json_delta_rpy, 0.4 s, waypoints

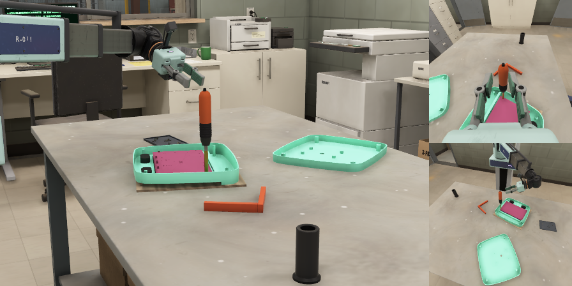R 642 208 262, 24 -90 -37, -97 -24 -3, 32. Base. Camera 56 -1239 473, 40 89 -23, 91 -41 -1

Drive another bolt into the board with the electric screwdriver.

{"arm": {"position": {"x": 0.0, "y": 1.0, "z": -114.2}, "rotation": {"roll": -2.7, "pitch": -2.6, "yaw": -2.9}, "grip": 0.37}, "base": {"forward": 0.0, "left": -0.1, "turn_left": 0.0}}
